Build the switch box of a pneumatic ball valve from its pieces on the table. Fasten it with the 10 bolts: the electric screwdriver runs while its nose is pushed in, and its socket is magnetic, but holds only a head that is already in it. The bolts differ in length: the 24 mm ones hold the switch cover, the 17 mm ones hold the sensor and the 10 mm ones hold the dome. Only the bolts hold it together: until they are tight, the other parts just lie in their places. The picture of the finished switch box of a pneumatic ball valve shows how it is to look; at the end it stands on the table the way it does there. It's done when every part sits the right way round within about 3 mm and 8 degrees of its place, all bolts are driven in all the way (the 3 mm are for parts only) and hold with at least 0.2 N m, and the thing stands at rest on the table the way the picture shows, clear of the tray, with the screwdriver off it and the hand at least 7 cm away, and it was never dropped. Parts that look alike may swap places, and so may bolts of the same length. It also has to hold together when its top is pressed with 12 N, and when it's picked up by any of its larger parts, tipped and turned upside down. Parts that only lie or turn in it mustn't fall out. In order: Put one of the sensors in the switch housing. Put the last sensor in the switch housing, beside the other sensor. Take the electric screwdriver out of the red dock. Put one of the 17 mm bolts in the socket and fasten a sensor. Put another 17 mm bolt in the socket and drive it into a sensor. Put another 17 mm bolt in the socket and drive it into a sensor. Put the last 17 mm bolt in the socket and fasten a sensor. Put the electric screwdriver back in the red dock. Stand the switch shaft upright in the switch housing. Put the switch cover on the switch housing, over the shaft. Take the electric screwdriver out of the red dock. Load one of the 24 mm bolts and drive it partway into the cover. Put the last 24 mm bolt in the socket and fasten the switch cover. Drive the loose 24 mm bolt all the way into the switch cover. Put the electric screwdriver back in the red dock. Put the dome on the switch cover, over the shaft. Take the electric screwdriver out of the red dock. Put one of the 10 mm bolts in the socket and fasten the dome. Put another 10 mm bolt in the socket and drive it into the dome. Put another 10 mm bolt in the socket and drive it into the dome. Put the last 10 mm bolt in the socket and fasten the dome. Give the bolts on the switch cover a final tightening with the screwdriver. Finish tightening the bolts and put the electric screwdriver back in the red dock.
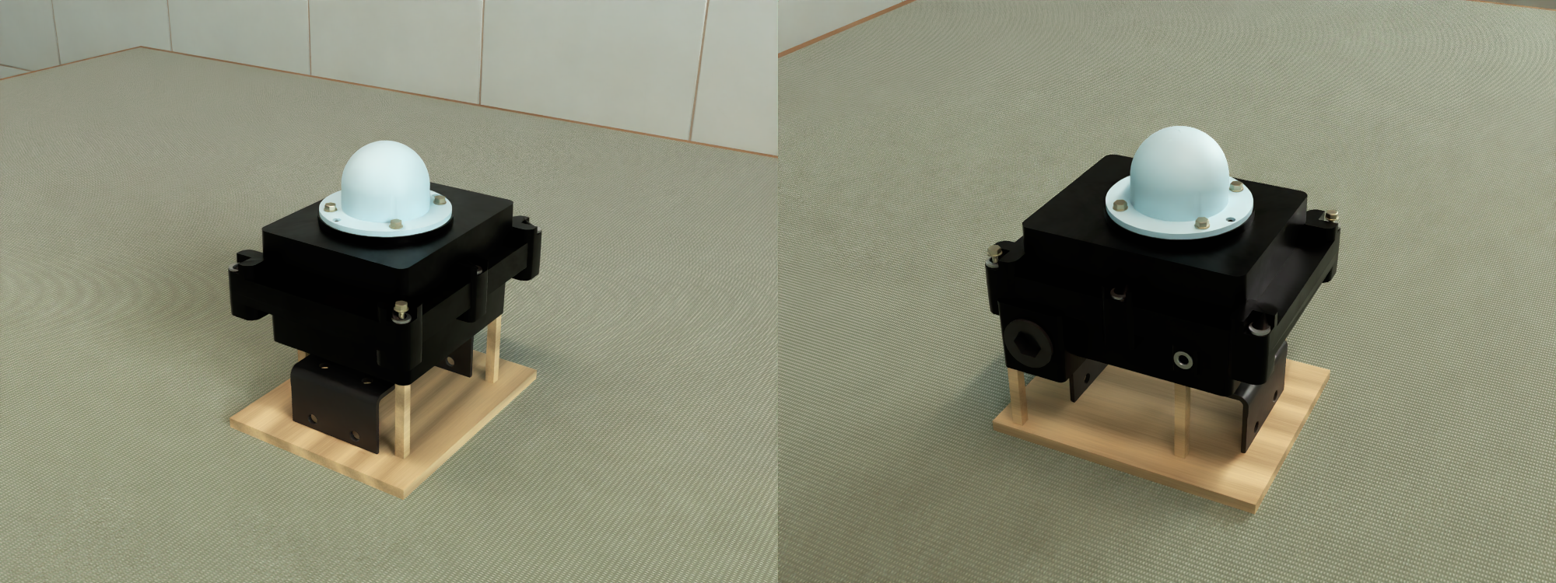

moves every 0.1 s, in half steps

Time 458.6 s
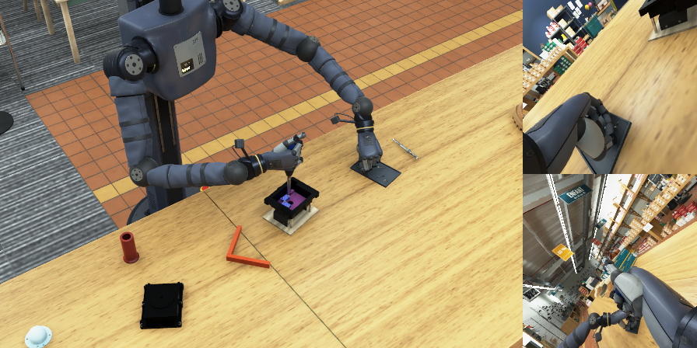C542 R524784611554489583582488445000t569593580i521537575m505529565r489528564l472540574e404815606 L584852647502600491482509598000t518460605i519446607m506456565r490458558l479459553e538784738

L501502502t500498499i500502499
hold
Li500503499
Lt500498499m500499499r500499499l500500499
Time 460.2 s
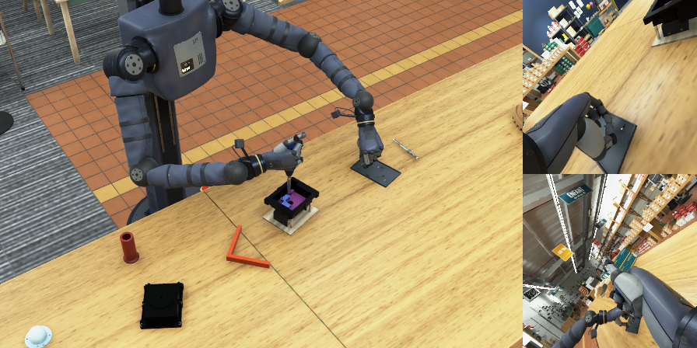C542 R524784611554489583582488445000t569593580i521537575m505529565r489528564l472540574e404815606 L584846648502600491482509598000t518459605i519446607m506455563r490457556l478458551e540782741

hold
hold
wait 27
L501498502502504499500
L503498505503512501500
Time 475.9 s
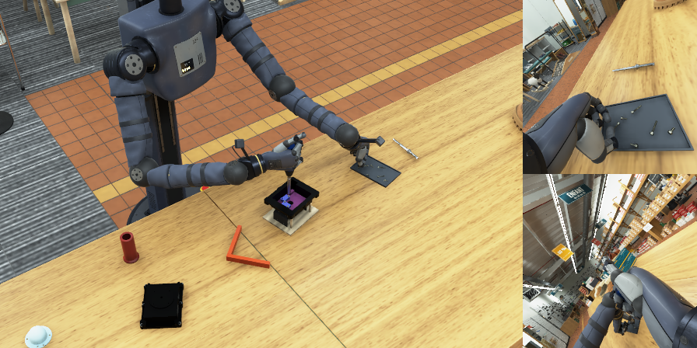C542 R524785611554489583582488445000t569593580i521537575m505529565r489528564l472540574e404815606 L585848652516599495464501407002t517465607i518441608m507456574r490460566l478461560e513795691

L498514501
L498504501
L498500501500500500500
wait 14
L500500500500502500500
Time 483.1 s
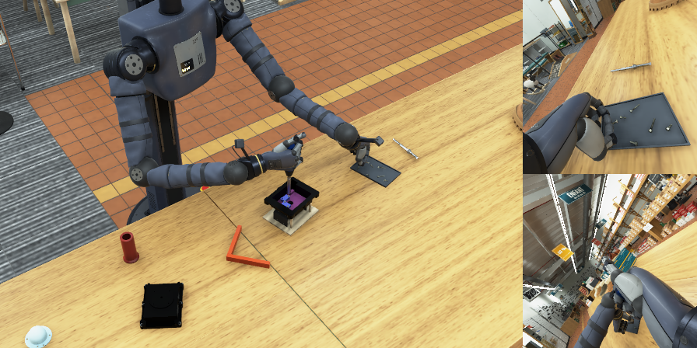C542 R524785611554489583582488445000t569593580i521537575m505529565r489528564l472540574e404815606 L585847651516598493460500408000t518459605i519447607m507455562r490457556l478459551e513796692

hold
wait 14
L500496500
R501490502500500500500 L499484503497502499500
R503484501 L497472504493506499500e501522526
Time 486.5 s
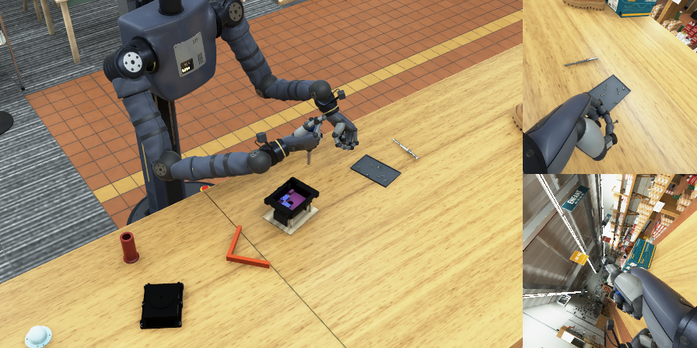C542 R537766616540463584590496456000t569593580i521537575m505529565r489528564l472540574e423811609 L565829647490567427411462476000t518459606i519447607m507455562r490457556l478459551e501821734

R524484509510494498500 L478492495474526497500
R522484509510494498500 L479492492474528497500
R522490514510494498500 L479492492474528497500
R524494518510494498500 L477492493475526499500
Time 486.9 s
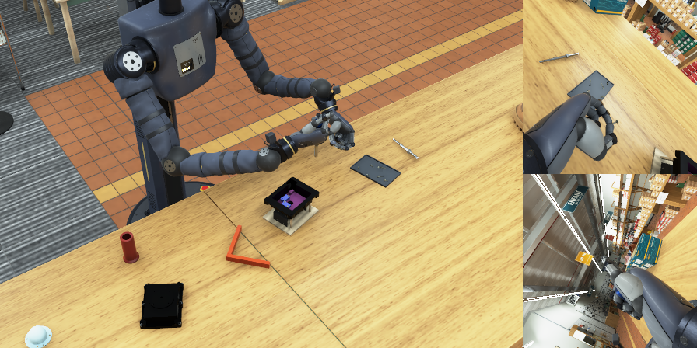C542 R542763618535455582591497460000t569593580i521537575m505529565r489528564l472540574e430809613 L560827645476553419408462503000t518459606i519447607m507455562r490457556l478459551e499822742

R525494519511496499500 L476494491475526499500
R522494518508496498500 L476494487474526497500
R518498516506496499500 L477490484474526497500
R513502514504496500500 L476490482477526498500
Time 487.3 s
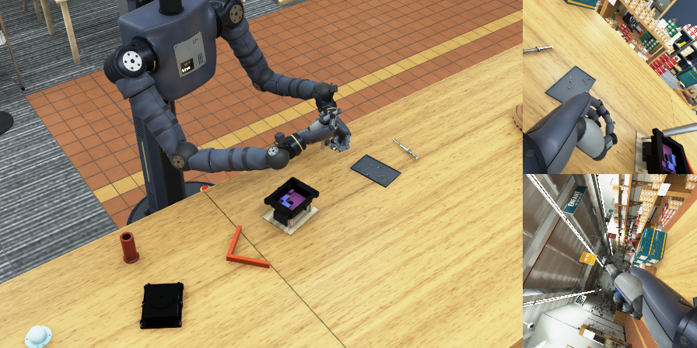C542 R547762622531449580593499463000t569593580i521537575m505529565r489528564l472540574e436808617 L554825642460538417410466528000t518459606i519447607m507455562r490457556l478459551e498822746

R508508512 L476490482477526498500t501496498
R504510509502500499500 L476488482477526498500
R502510508e499502503 L478484482479522497500
R502508508 L481482478484514499500
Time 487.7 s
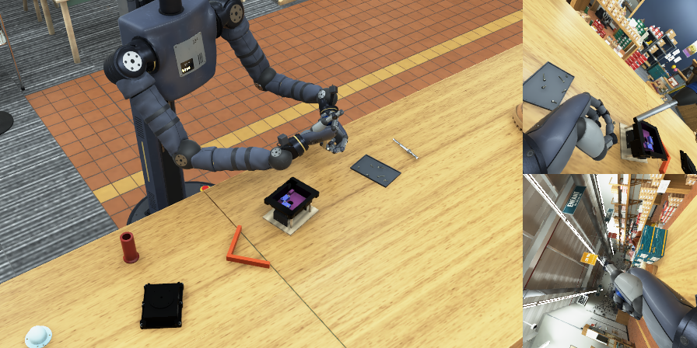C542 R548764624531447579593499464000t569593580i521537575m505529565r489528564l472540574e437808619 L549822638445525420417475549000t519459606i519447607m507455562r490457556l478459551e500821745

R502504504 L484484475491508500500
L488484475
L492492484
hold
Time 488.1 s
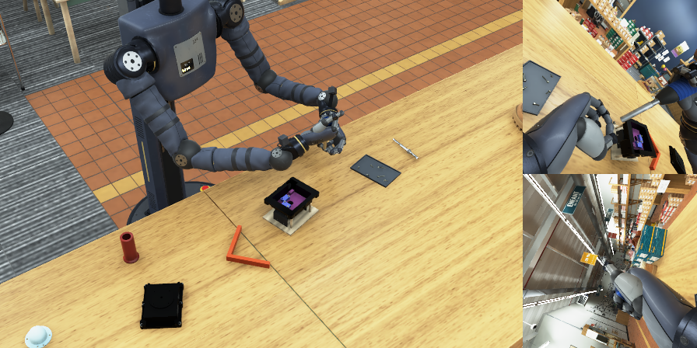C542 R548765624531447579593499464000t569593580i521537575m505529565r489528564l472540574e437808619 L546819633443522421418477553000t519459606i519447607m507455562r490457556l478459551e500821742

R499498503500498500500
hold
R498498501500500500500
hold
hold
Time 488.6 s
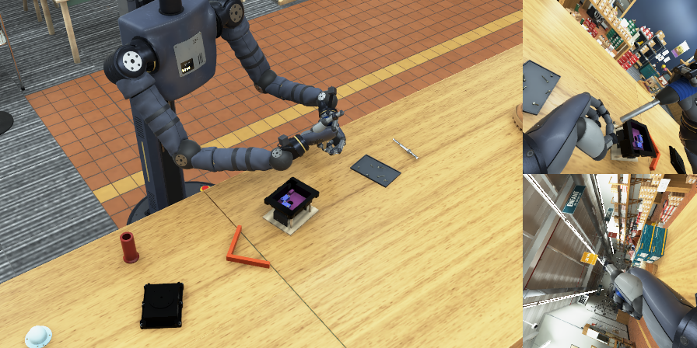C542 R548765624530447579593499464000t569593580i521537575m505529565r489528564l472540574e437808619 L546819633443522421418477553000t519459606i519447607m507455562r490457556l478459551e500821742

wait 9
R500498500
hold
hold
hold
hold
hold
hold
L500498500501502502500
L499496498502506504500
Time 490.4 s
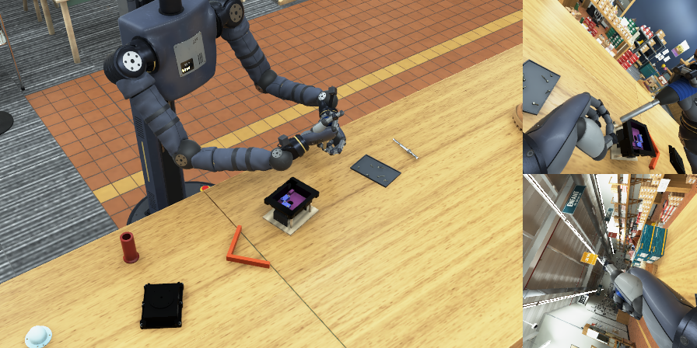C542 R548765624530447579593499464000t569593580i521537575m505529565r489528564l472540574e437808619 L546819633442522422419476554000t519459606i519447607m507455562r490457556l478459551e500821742

L499496498501512506500
L499496498501516506500
L499492498501516506500
L499492498501514506500
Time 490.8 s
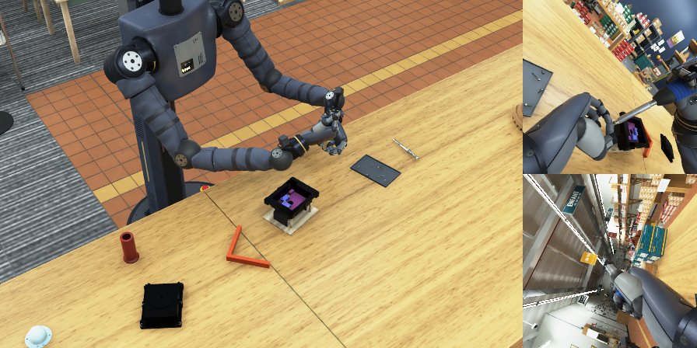C542 R548765624530447579593499464000t569593580i521537575m505529565r489528564l472540574e437808619 L546817633432519429427472562000t519459606i519447607m507455562r490457556l478459551e505819739

L499494498501510506500
hold
L498498501500502500500
hold
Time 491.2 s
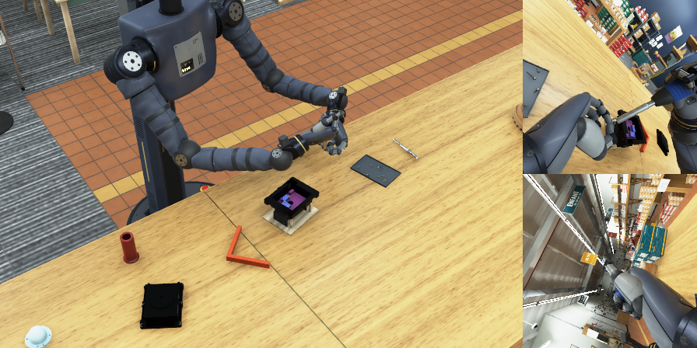C542 R548765624530447579593499464000t569593580i521537575m505529565r489528564l472540574e437808619 L546817633429518431430470565000t519459606i519447607m507455562r490457556l478459551e507818738

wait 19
L499498498
L498494496
L497492495
L498494496500502500500
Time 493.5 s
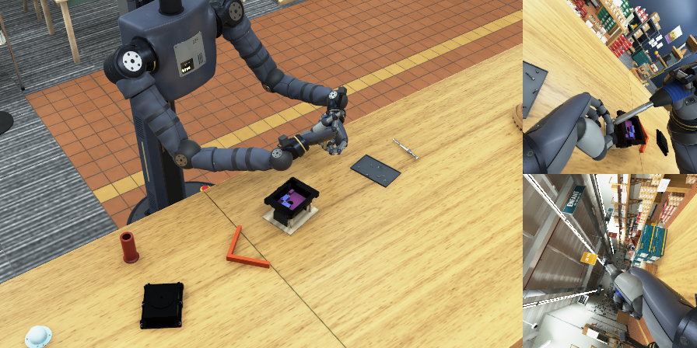C542 R548765624530447579593499464000t569593580i521537575m505529565r489528564l472540574e437808619 L546816632430518431430470564000t519459606i519447607m507455562r490457556l478459551e507817738

hold
hold
hold
Li500504498
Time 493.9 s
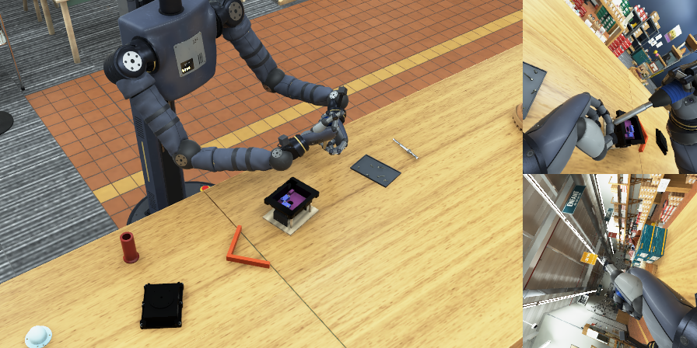C542 R548765624530447579593500464000t569593580i521537575m505529565r489528564l472540574e437808619 L546816632429518432430470565000t519459606i519447607m507455562r490457556l478459551e507817737

hold
Lt500495497
hold
hold
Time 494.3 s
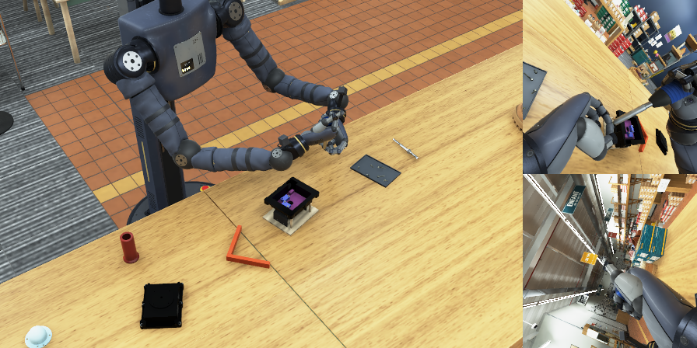C542 R548765624530447579593500464000t569593580i521537575m505529565r489528564l472540574e437808619 L546816632429518432430470565000t518459606i519447607m507455562r490457556l478459551e507817737

hold
hold
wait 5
L500498500499504503500
L500500500501512506500
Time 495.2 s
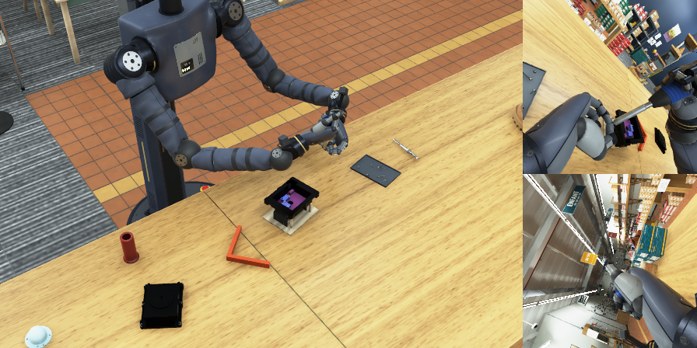C542 R548765624530447579593500464000t569593580i521537575m505529565r489528564l472540574e437808619 L546816632427517434432469567000t518459606i519447607m507455562r490457556l478459551e508817737

L502500499502518508500
L502500499502520510500
L500498500500518509500
L500498500500518509500
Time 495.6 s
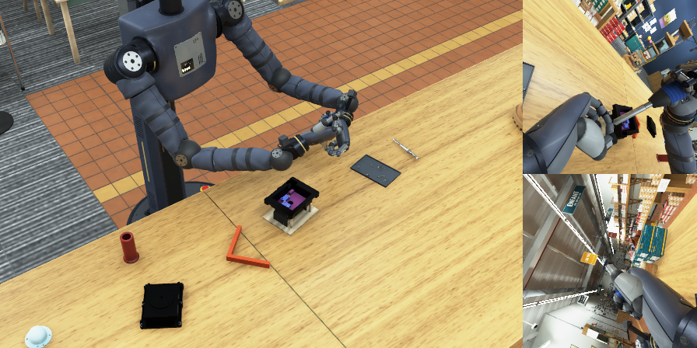C542 R548765624530447579593499464000t569593580i521537575m505529565r489528564l472540574e437808619 L546816633418512445445464575000t518459606i519447607m507455562r490457556l478459551e513814733

L500498500502518508500
L499498498502518508500
L499500498502518508500
L500498500501518511500
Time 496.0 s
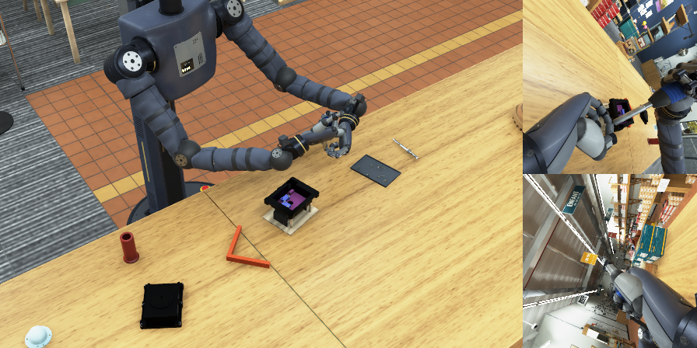C542 R548765624530447579593500464000t569593580i521537575m505529565r489528564l472540574e437808619 L545815633410506457458460582000t518459606i519447607m507455562r490457556l478459551e517809727

L500496500501514506500
hold
hold
hold
hold
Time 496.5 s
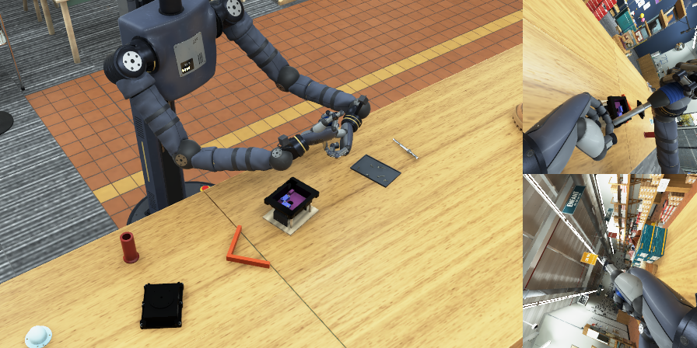C542 R548765624530447579593500464000t569593580i521537575m505529565r489528564l472540574e437808620 L545815633408505461462459583000t518459606i519447607m507455562r490457556l478459551e519807724

hold
L499502503t501496497
L500506504i501504499
L500508504t500497498
L500508504i501503499m500500501
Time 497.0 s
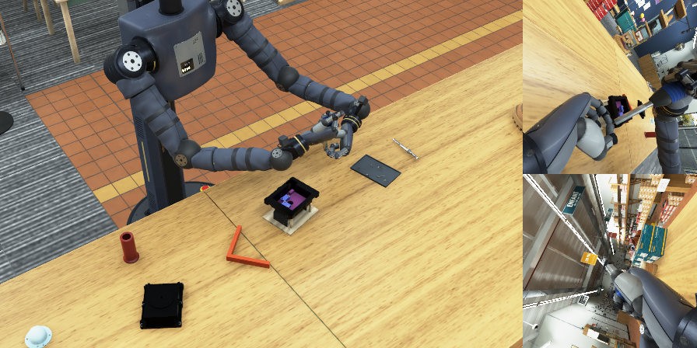C542 R548765624530447579593500464000t569593580i521537575m505529565r489528564l472540574e437809620 L545816633408505461462459583000t519460606i519447608m507455562r490457556l478459551e519807724

hold
Li500503498r500500501l500500501
hold
hold
